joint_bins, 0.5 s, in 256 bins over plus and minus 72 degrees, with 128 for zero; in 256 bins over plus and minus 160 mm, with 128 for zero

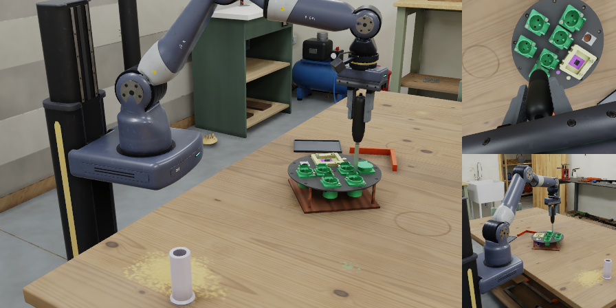R joints -7 47 52 1 80 -68, 629 73 222, 0 1 -100, -97 26 0, 31. Torso joints 467. Base. Camera 859 -1240 652, -37 85 -38, 92 39 -2

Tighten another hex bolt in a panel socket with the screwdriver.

128 128 128 128 128 128 0 128 128 128 128
